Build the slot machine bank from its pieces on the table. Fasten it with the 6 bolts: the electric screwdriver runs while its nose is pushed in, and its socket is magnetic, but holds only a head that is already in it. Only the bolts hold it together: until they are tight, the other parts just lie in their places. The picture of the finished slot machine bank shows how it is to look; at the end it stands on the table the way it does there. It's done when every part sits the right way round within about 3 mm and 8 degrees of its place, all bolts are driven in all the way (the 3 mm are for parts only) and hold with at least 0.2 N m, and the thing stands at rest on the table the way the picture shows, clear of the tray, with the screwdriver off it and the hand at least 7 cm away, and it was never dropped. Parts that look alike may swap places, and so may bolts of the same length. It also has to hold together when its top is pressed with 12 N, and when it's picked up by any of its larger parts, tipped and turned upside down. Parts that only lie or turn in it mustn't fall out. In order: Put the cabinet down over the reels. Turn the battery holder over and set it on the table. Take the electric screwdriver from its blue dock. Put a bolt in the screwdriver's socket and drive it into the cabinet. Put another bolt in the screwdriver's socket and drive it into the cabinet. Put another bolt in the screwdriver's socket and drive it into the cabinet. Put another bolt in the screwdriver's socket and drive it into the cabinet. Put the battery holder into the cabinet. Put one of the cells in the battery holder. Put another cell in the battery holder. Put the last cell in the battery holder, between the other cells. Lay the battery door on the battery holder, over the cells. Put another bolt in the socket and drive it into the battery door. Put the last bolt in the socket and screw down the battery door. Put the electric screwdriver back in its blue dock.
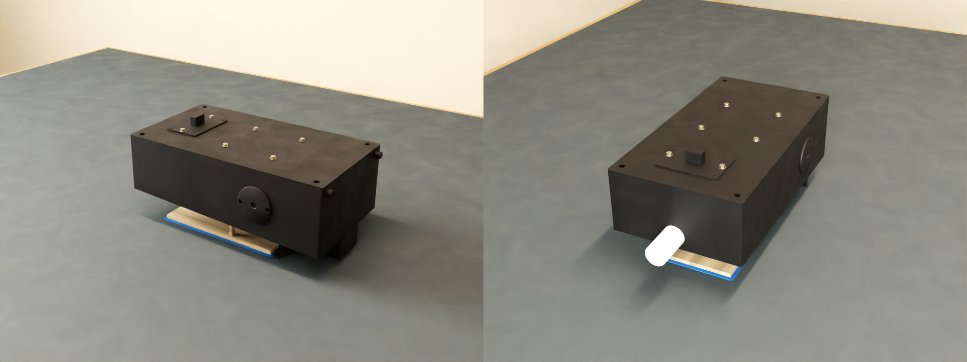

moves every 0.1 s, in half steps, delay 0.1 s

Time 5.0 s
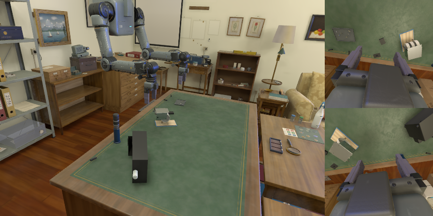C523 R487618556500600500460500408094e411571604 L547614659500600500461500408094e472566708

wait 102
B503496502
B508488507
B515478512
B521469516
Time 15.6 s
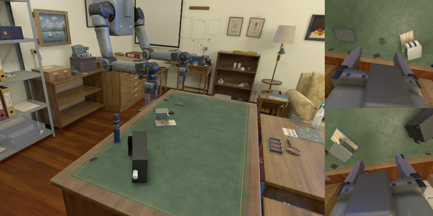C523 R489618554500600500461500408094e412571601 L548614658500600500462500407094e472566706

B527462520
B531457523
B534453526
B536449528
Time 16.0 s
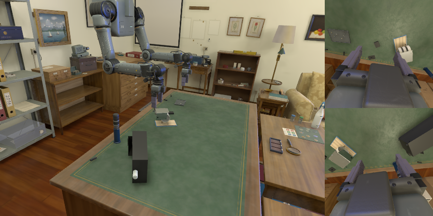C523 R500618539500600500467500406094e421571582 L553614647500600500468500405094e475566691

B537448528
B537448528
B536451527
B533454525
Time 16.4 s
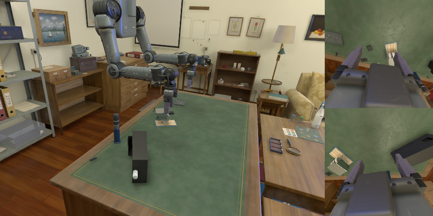C523 R518618520500600500475499403094e435571556 L561614631500600500476500403094e479566669

B529459522
B524466519
B519474515
B513482510
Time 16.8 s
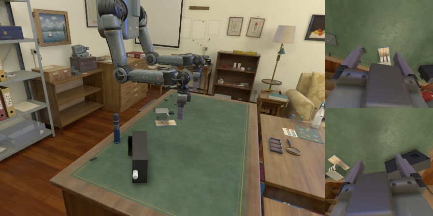C523 R534618505500600499482499402094e449571536 L569614619500600500483500401094e485566651

B506491505
hold
hold
hold
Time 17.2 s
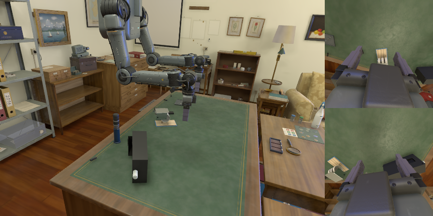C523 R539618502500600500484500401094e453571530 L571614617500600500485500401094e487566647

hold
hold
hold
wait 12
R496500500500496500500
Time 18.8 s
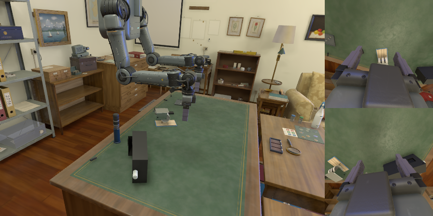C523 R539618502500600500484500401094e453571530 L571614617500600500485500401094e487566647

R484504494498486501500
R469506489496474500500
R452510484494460501500
R440512482493450503500
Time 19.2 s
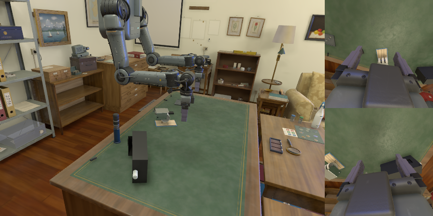C523 R535619501500600498495498400094e449571531 L572614617500600500485500401094e487566647

R435512480493444503500
R432512479493442503500
R432514479491442504500
R434514478491444504500
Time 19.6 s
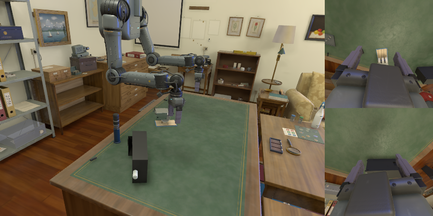C523 R520621497500600492536493407094e437572532 L571614617500600500485500401094e487566647

R431512477492444506500
R431512477492444508500
R431514477491444510500
R432514479491442510500
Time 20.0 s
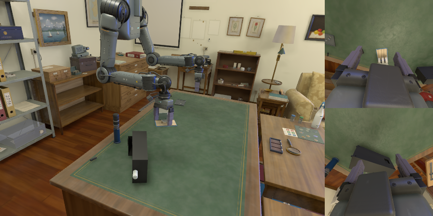C523 R505624492501599486573490432094e423571534 L571614617500600500485500401094e487566647

R432512479491444510500
R431514477491444510500
R433512476492444512500
R436516478492448512500
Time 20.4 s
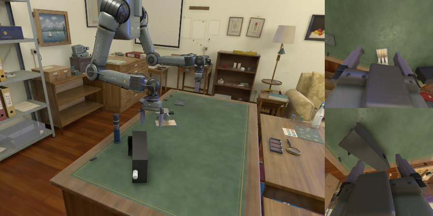C523 R489627487501598479596493471094e409568530 L571614617500600500485500401094e487566647

R445526478493454509500
R456532480495464509500
R479530487498482505500
R495524493
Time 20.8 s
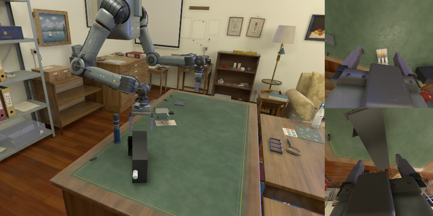C523 R476632482501597474600501507094e395559515 L571614617500600500485500401094e487566647

R501516497
R500510496
hold
hold
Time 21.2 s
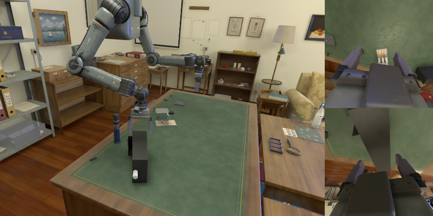C523 R476636480501597474600501509094e395557510 L571614617500600500485500401094e487566647

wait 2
R500502500
hold
R500500500
hold
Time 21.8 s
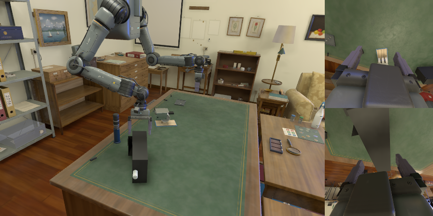C523 R476637480501597474600501508094e395557510 L571614617500600500485500401094e487566647

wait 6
R500502500
R501514497
R501528493
R504534489
R504538489
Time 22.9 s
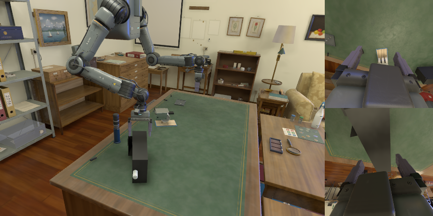C523 R476640480501597474600501509094e396556507 L571614617500600500485500401094e487566647

R502532490
R499522494
R500518496
R500516496
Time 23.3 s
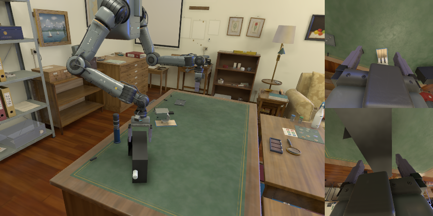C523 R476647478501597474600501509094e398556502 L571614617500600500485500401094e487566647

R500516496
R500518496
R500520496
R500518496
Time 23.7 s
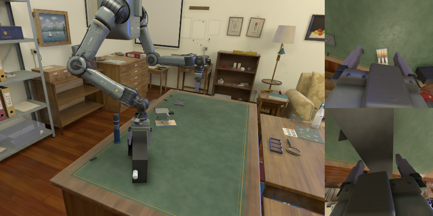C523 R476651477501597474600501508094e400556501 L571614617500600500485500401094e487566647

R501510497
hold
hold
R498500501500500500460
R498500501500500500460
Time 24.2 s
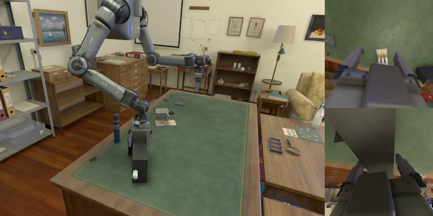C523 R477653476501597474600501509094e401556500 L571614617500600500485500401094e487566647

R500500500500498500460
hold
R500500500500500500460
R500500500500500500490
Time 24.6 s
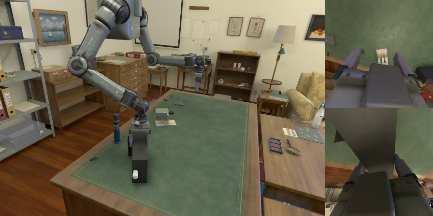C523 R476653476501597474600501509079e401556499 L571614617500600500485500401094e487566647

R500500500500500500490
R500500500500500500490
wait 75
R500494500
R500482500
R502468499
R500460500
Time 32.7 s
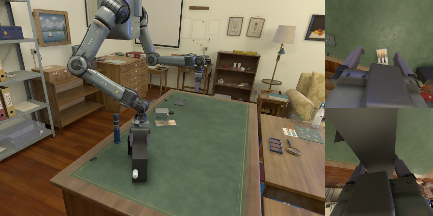C523 R476652476501597474600501509079e400555500 L571614617500600500485500401094e487566647

R500458500e486504523
R502456499
R502462499
R499470498
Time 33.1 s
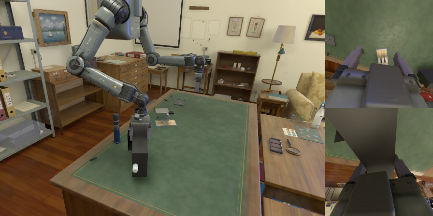C523 R476642476501597474600501509079e397556504 L571614617500600500485500401094e487566647

R499482498
R500492500
hold
hold
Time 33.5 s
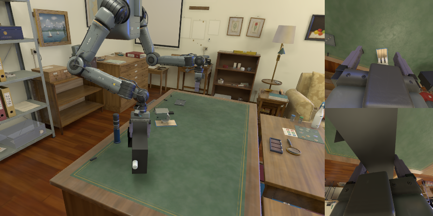C523 R476638476501597474600501509079e397557507 L571614617500600500485500401094e487566647

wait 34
L501500502
L504498509503500497500
L509498520505500491500
L513496531507500486500
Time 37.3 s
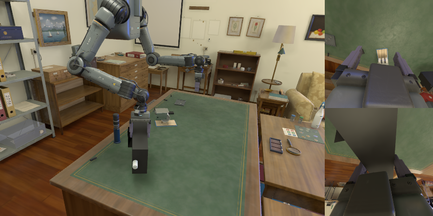C523 R476638476501597474600501509079e397557507 L572614618501600501485501401094e487566648

L517492540509502481500
L522486547511504476500
L527478547513508468500
L533464536512514462500
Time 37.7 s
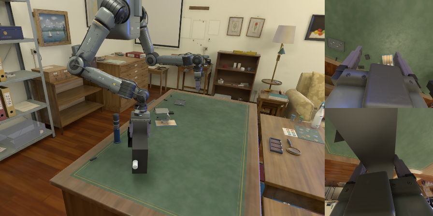C523 R476638476501597474600501509079e397557507 L576612627516598508484510402094e485567657

L541442515507524456500e494494581
L549418481501538447500
L541400443496554445500e512474588
L514392405491568449500e525462589
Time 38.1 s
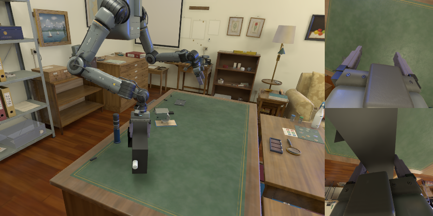C523 R477638476501597474600501509079e397557507 L585599629550586506472523407094e484566675

L478398383491580458500e533452586
L436418382494590470500e534446579
L397446398499594483500e536440574
L368476431506590498500e535436570
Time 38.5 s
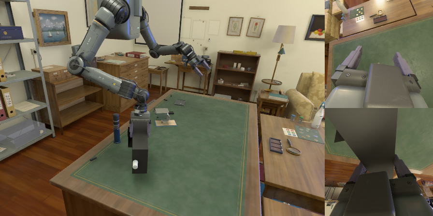C523 R477638476501597474600501509079e397557507 L580578606567566465433533434094e491555694

L347502468513584510500e530434564
L339518506517576519500e525434559
L345528539522564525500e518436553
L358528564526552530500
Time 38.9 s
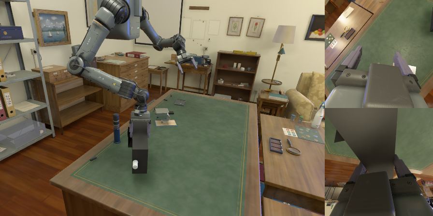C523 R476638476501597474600501509079e397557507 L548577599531572438406532490094e497542709

L375524573524542531500e509448535
L396518573523534527500
L420510567521524524500e505464522
L443506551516516517500
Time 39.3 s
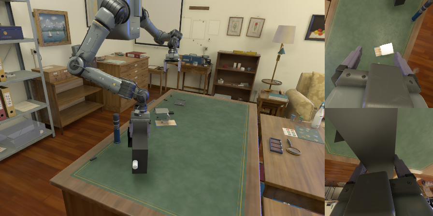C523 R476638476501597474600501509079e397558508 L520582615496586449404510526094e498530717

L468502531509510511500
L488500514
hold
hold
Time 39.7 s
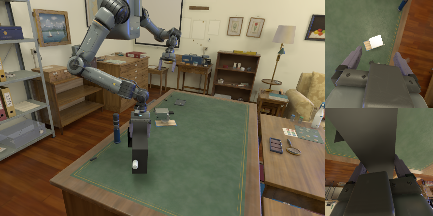C523 R476638476501597474600501509079e397557507 L511583623484589456406499533094e498526720

hold
hold
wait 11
R502496504501498497500
R506492513501492491500
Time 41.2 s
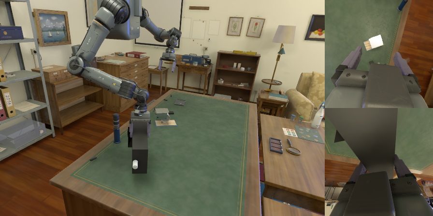C523 R477638476501597474600501509079e397557507 L512583622484589456406499533094e498527720

R510488524502486484500
R512484534504478479500e462462477
R516480541507472475500
R517476549510470472500
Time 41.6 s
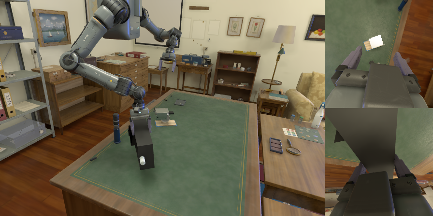C523 R479636482518596478597487522079e390551503 L512583622484588456406499533094e498527720

R519472555511468469500
R520472557513466468500
R518472557515466470500
R518472557518466471500
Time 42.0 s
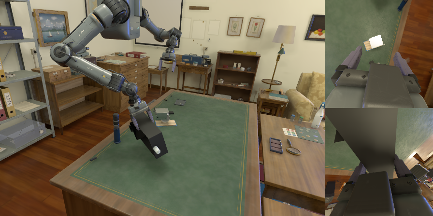C523 R483630494543590494582463543079e382542500 L512583622484588456406499533094e498527720

R517472560520466472500
R515470559521466473500
R514470557522466475500e502490484
R514470557525466476500
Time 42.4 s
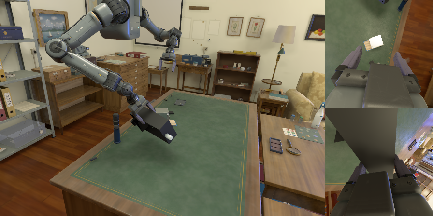C523 R487624507560578520559441555079e379536496 L512583622484588456406499533094e498527720

R515470559527466477500
R512470558529466481500
R510468559530466483500
R508470560530468483500
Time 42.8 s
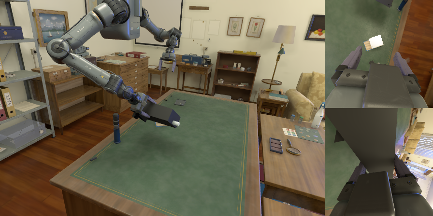C523 R490618520561560551533422553079e383536490 L512583622484589456406499533094e498527720

R508470560530468485500
R506468560532466488500
R507468556533466490500
R507468556534466492500
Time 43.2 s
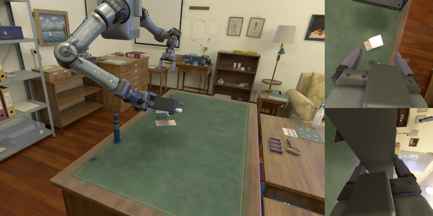C523 R492612533550539578512408538079e394539484 L512583622484589456406499533094e498527720

R504468555533466495500
R505468552532468497500
R503470549530470500500
R503472542529474501500
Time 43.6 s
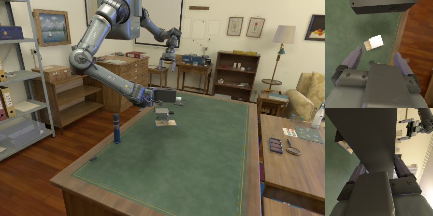C523 R493605546529515595501401516079e410545479 L512583622484589456406499533094e498527720

R502478534522478501500
R501486522516486502500
R501490513510492502500
R499494507505496502500e515510509
